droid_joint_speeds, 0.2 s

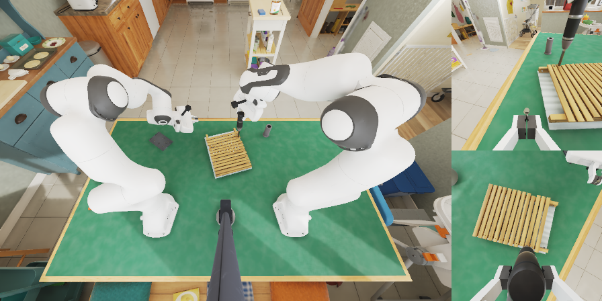R joints 5 3 19 127 32 58 -116, 504 -88 1020, -24 41 -88, 87 50 0, 36. L joints -21 23 24 133 92 56 26, 575 193 905, 24 -90 -36, -97 -25 -2, 2. Head 0 60. Camera -94 0 1656, 50 0 -87, 0 -100 0

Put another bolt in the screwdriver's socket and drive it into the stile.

[0.00, 0.00, 0.00, 0.00, 0.00, 0.00, 0.00, 0.67, -0.03, 0.30, 0.14, -0.17, 0.37, 0.43, -0.24, 1.00, 0.00, 0.00]
